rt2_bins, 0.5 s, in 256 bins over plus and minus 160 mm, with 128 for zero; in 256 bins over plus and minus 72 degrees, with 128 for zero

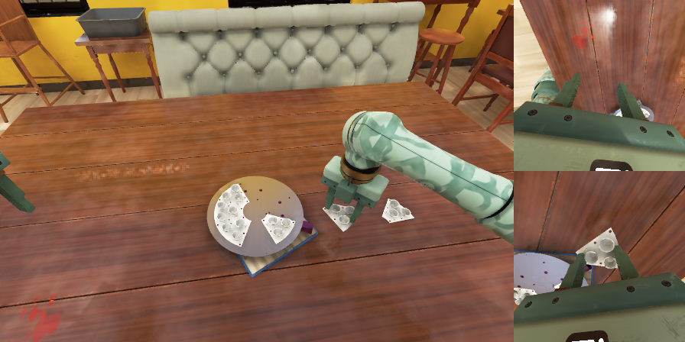R 478 -246 839, 0 0 -100, -73 -69 0, 48. L 412 313 1002, 1 -1 -100, 93 -37 1, 62. Base. Head -8 46. Camera 177 -11 1302, 69 -10 -72, -14 -99 0

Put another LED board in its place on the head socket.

0 162 205 122 128 128 189 154 106 219 130 128 128 77 112 128 128 128 128 128
